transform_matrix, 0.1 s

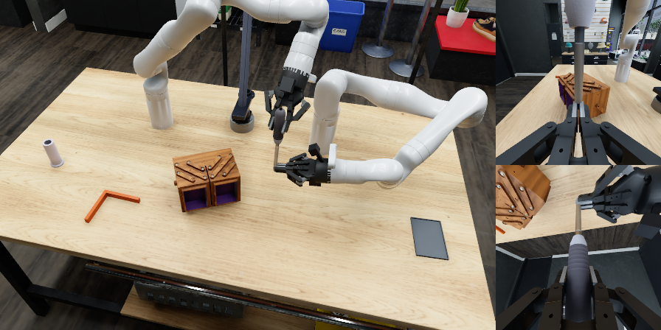R 401 200 365, 65 -16 -74, 23 97 -1, 29. L 401 219 195, 0 -99 -14, -100 0 0, 1. Camera 1250 296 1046, -69 -15 -70, -22 98 1
right matrix: -0.725 0.231 0.649 0.401 0.167 0.973 -0.159 0.200 -0.669 -0.007 -0.744 0.365; gripper: 0.029
left matrix: 0.004 -1.000 0.004 0.401 -0.138 -0.005 -0.990 0.219 0.990 0.003 -0.138 0.195; gripper: 0.001

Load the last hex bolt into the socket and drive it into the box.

right matrix: -0.725 0.231 0.649 0.400 0.166 0.973 -0.161 0.200 -0.669 -0.009 -0.744 0.364; gripper: 0.000
left matrix: 0.004 -1.000 0.005 0.401 -0.135 -0.005 -0.991 0.219 0.991 0.004 -0.135 0.196; gripper: 0.000
